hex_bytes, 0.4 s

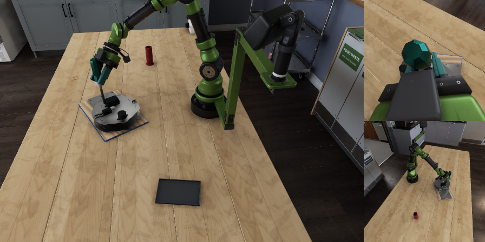R -346 566 913, -43 71 -56, -79 0 61, 38. Camera 765, 0 65 76, 100 0 0

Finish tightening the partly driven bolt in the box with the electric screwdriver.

7F27C66DB800800800B3E
